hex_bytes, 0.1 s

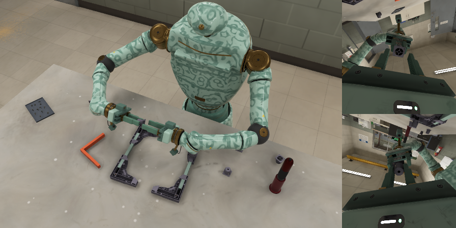R -138 964 820, 89 -1 -45, 39 50 77, 25. L -98 962 801, -90 1 44, -38 -51 -77, 50. Base. Camera 1134, 0 74 67, 100 0 0

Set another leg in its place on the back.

7FF8338027CA7EF7DADBB7EA7B974F86280C8B28B9800800800
